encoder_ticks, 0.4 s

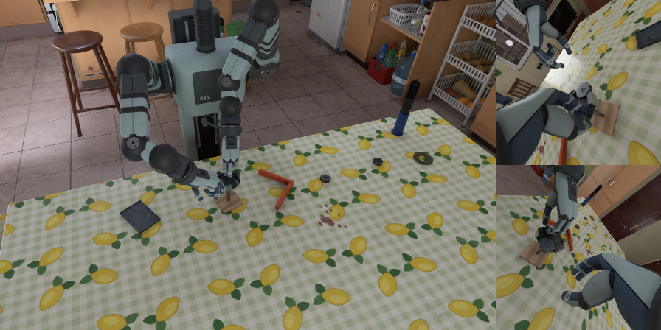R joints 129 8 -7 70 -62 -46 -48, 549 -141 155, -1 0 -100, 3 100 0, 30, tips 12 18 105, 20 61 106, 5 61 105, -8 34 56. L joints 150 -11 47 120 29 5 18, 425 -45 113, 0 -1 -100, -96 29 0, 12, tips 13 -29 104, 19 -54 105, 6 -53 105, -8 -36 47. Torso joints 606. Base. Camera 1208 -268 882, -69 26 -68, 34 94 1
3518,2134,1964,2843,1347,1520,1506,30,12,18,105,20,61,106,5,61,105,-8,34,56,3760,1926,2578,3415,2377,2101,2252,12,13,-29,104,19,-54,105,6,-53,105,-8,-36,47,606,0,0,2048

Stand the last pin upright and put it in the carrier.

3519,2134,1964,2844,1347,1521,1506,30,12,18,104,20,61,106,5,60,106,-8,34,56,3760,1960,2612,3411,2415,2076,2233,14,13,-27,104,19,-55,105,6,-53,105,-8,-35,50,606,0,0,2048
